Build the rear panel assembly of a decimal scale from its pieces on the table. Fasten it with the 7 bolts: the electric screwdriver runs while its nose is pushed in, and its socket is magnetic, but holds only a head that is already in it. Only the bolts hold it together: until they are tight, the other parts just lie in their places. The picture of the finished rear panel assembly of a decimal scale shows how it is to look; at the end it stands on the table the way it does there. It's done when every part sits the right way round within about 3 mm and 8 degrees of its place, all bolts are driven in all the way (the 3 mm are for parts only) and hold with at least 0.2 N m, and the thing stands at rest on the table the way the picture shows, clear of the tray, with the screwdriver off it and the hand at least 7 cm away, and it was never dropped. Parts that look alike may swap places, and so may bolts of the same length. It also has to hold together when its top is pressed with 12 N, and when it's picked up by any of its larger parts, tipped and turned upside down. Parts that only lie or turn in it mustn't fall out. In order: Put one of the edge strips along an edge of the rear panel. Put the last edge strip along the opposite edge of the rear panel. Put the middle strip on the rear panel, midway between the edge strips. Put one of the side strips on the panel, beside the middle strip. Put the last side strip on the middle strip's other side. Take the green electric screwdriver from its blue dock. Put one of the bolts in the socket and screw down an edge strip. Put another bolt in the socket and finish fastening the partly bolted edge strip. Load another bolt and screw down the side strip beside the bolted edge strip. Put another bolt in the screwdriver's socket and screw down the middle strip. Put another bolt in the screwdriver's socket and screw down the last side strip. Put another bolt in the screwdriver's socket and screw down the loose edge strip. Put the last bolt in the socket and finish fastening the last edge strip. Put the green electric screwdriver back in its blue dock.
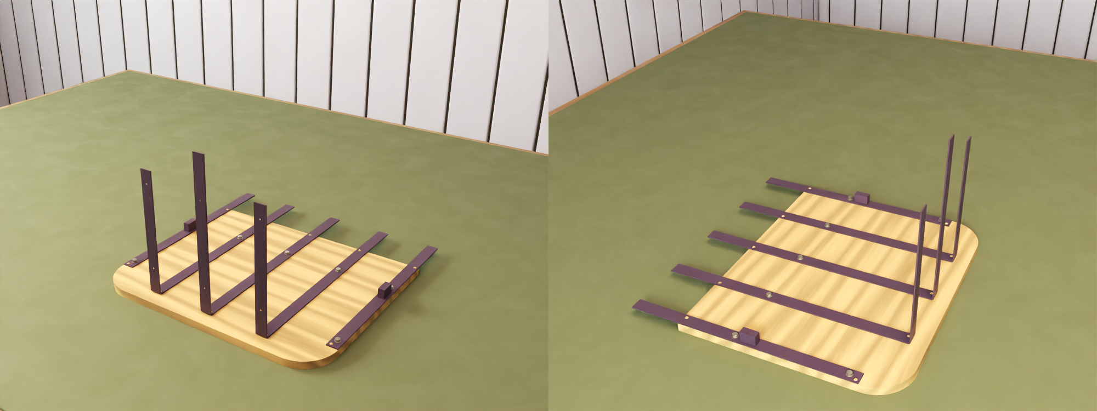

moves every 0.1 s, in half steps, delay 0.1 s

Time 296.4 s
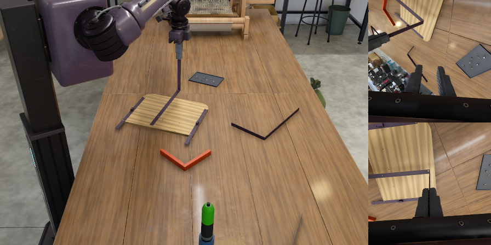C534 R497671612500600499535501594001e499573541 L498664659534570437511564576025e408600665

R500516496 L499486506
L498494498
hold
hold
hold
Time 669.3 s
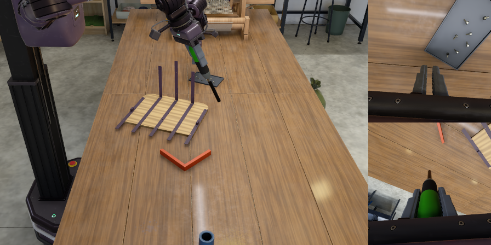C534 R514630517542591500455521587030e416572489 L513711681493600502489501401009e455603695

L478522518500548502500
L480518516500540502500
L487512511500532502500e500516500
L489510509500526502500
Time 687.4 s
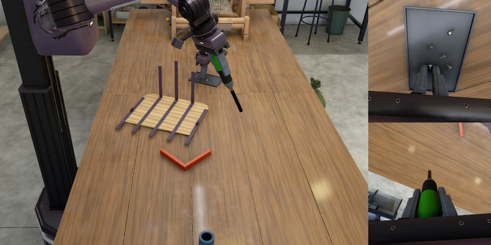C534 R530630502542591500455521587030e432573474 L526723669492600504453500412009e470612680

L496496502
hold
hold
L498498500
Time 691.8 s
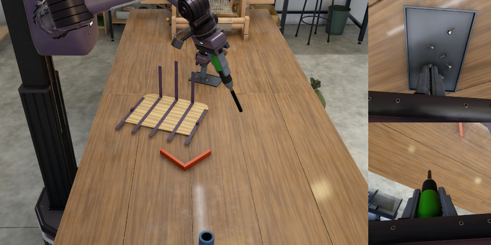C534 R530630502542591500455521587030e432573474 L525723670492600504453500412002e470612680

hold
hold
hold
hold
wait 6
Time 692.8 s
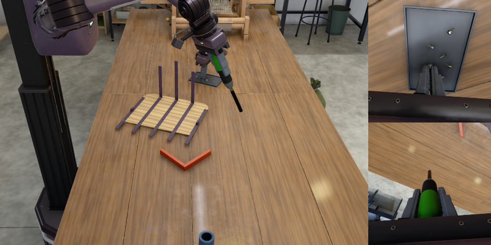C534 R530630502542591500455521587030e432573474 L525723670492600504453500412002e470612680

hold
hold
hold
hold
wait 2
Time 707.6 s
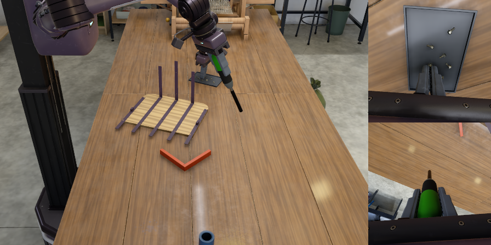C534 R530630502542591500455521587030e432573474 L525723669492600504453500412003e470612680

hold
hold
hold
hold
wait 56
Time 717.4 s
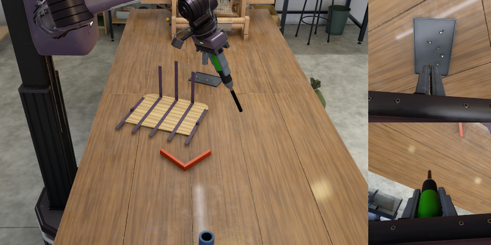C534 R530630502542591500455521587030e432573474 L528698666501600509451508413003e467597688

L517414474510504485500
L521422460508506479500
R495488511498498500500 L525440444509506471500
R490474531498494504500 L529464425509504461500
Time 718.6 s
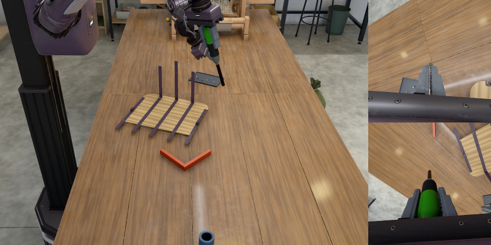C534 R523624542528596501429519568030e444556495 L537677616571570510475539412003e473592673

R480498606495478511500e539478577 L459474417476490465500
R482498605495478511500e530470588 L453480420472488465500
R481500594495480509500 L453496434473488471500
R483504577495484507500e523490565 L459512453478492477500
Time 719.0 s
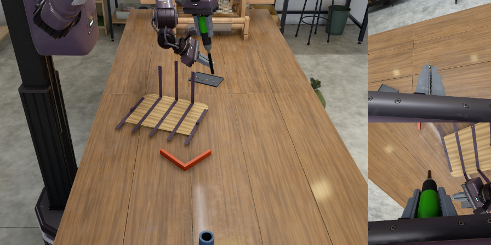C534 R519625564519598501418516554030e451550512 L528673598586551505490525404003e477600660

R487508563497486506500 L466522466484492484500
R489514559497484508500 L469530468484492486500e490598483
R489540561497480510500 L469552474485494486500e482606502
R486568565497476512500 L470574484487492488500e484570496
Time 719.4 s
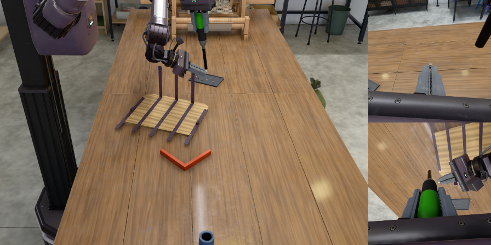C534 R516630578512599500410511543030e456551524 L522681590591542503497514401003e475620656

R488586551499476512500 L473576487487492490500
R490590533499478510500 L475572489489494491500
R490586517499482510500 L477568487491496493500
R493576511499484508500 L477560489491496493500
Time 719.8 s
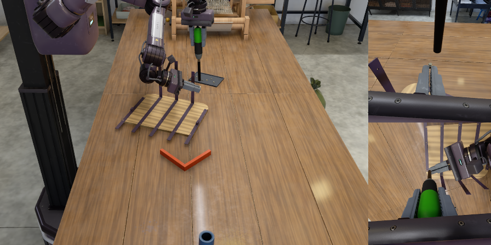C534 R515650587503600500404503527030e464560532 L517698588593536505503505400003e473627648

R493566511499486506500 L481550492493498495500
R495554509500492504500 L485542494494498497500
R495542505 L490536497496498498500
R496532500500498500500 L494528499
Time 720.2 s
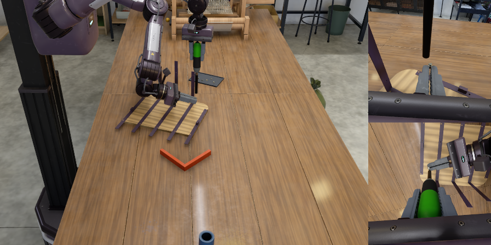C534 R514663589500600500402500520030e468567534 L514708586594533505505500400003e471631641

R496516498 L496514500
L496504502
hold
R496496502
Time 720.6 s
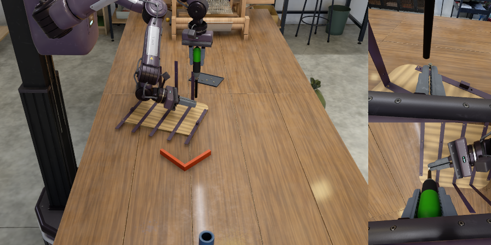C534 R514665588500600500402500520030e469568534 L514710586594533505505500400003e471631640

hold
hold
R498498500
L498498500
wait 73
R498500498
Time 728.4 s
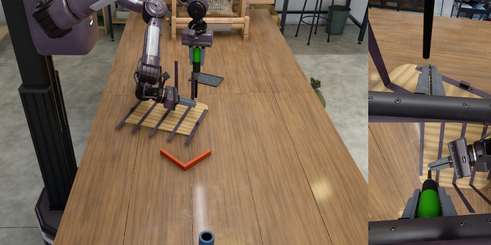C534 R514665588500600500402500520030e469568534 L514710586594533505505500400003e471631640

R497506494
R497510490
R497508492
R496502496
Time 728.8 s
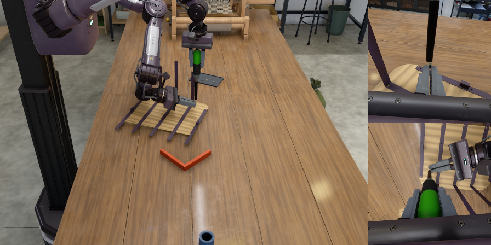C534 R514667587500600500402500520030e469569533 L514710586594533505505500400003e471631640

hold
R498498500
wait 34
R496498502
R496502502
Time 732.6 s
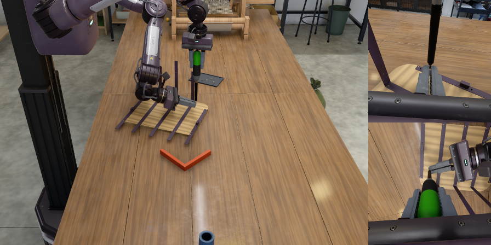C534 R514668586500600500402500520030e469569532 L514710586594533505505500400003e471631640

R496504500500490500500
R498502500500476500500
R498498500500466500500
R496498502500462500500e494490513
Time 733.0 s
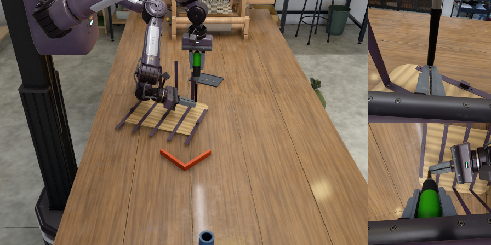C534 R514669586500600500400500508030e469569533 L514710586594533505505500400003e471631640

R496498502500462500500
R496496502500464500500
R498496500500464500500
R496498500500462500500
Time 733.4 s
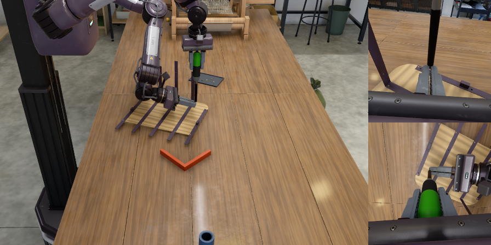C534 R514669586500600500402500479030e468567535 L514710586594533505505500400002e471631640

R496498500500462500500e504506500 L498498500500500500495
R496496500500464500500
R498496500500464502500
R498498502500464500500
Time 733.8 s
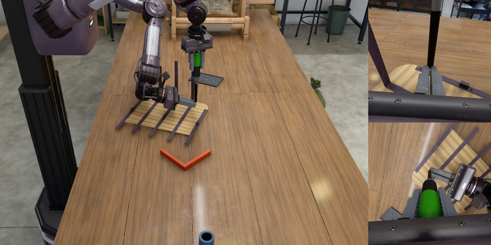C534 R514669586500600500412500452030e468566535 L514710586594533505505500400002e471631640

R498496502500464500500e504508502 L498498502
R496496502500462500500
R498496500502462500500
R496496500500464500500
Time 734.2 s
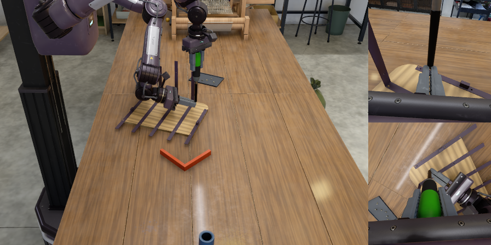C534 R514669586500600500430500429030e468566535 L514710586594533505505500400002e471631640

R496496502500484500500e506514499
R498496502500514500500
R498498500502522500500
R498496500502512500500
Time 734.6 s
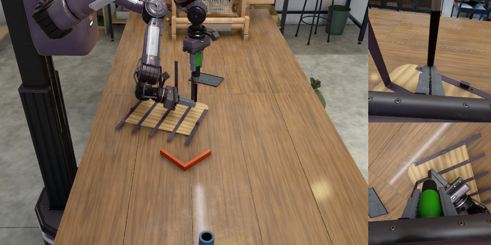C534 R514669586500600500433499426030e468568534 L514710586594533505505500400001e471631641

hold
hold
hold
hold
hold
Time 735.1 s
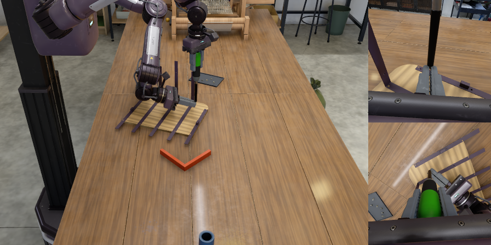C534 R514669586500600500431500428030e468568533 L514710586594533505505500400002e471631641

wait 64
L498500500500500500515
L498500500500500500508
hold
hold
hold
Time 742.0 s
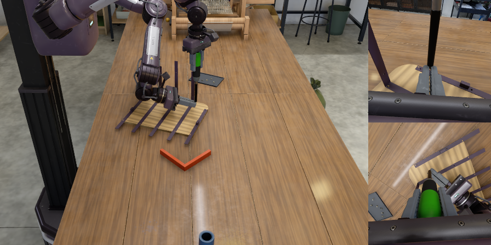C534 R514669586500600500431500428030e468568533 L514710586594533505505500400015e471631640

hold
hold
hold
hold
hold
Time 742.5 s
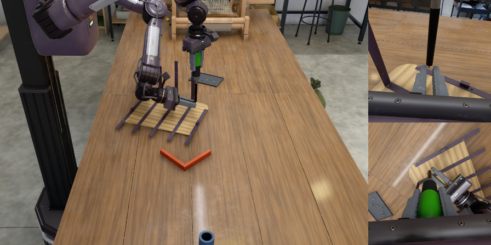C534 R514669586499600500431500428030e468568533 L514710586594533505505500400009e471631640

hold
hold
hold
hold
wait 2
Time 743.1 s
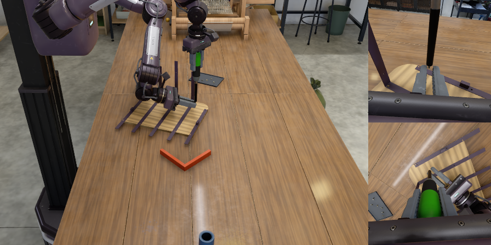C534 R514669586500600500431500428030e468568533 L514710586594533505505500400009e471631640

hold
hold
hold
hold
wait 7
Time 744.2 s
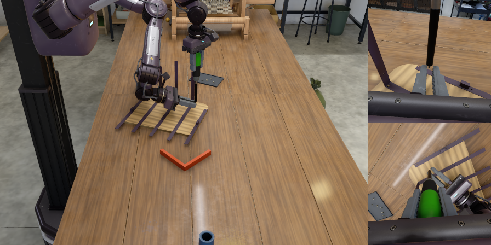C534 R514669586499600500431500428030e468568533 L514710586594533505505500400009e471631640

hold
hold
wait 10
L498508502
R498498502 L498520502500500504503
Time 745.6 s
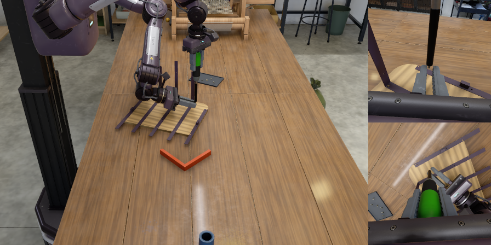C534 R514669586500600500431500428030e468568533 L514711586594533505505500400009e471631640

R509498507 L498520500498500516503
R520498514 L500514500499500526491
R526498519498508500500 L502510502499500530500
R524500521500518500500 L502510504499500530500
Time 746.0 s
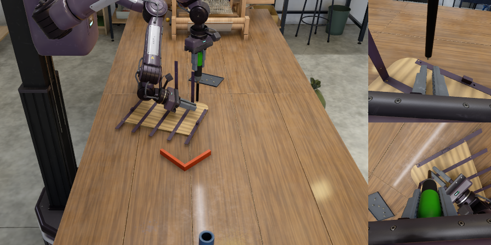C534 R517669588499600500430500428030e469570538 L514715586589546505505500400012e472628641

R516504516500526498500 L500512502499500526500
R509504509500532498500 L498516500500500520500
R505506505500534500500 L498516500499500512500
R506506503500534500500 L498516500
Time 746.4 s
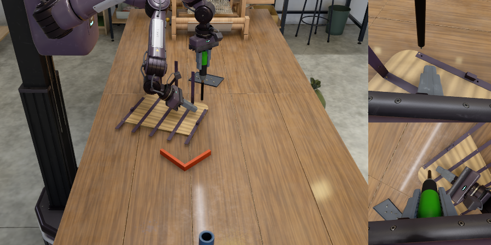C534 R521670591500600500417500445030e471574541 L514718587579561505506500400000e474625643

R505506505500534500500
R505504507500534500500 L496502500
R505506507500534500500
R505506507500534500500
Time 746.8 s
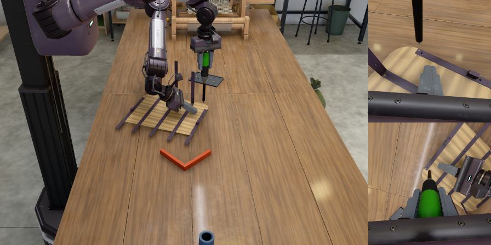C534 R523672592499600500405499468030e472578542 L514720586579561504506500400000e474625643

R505506505500534500500
R505508505500532498500
R502516502500520498500
R498520500500508500500
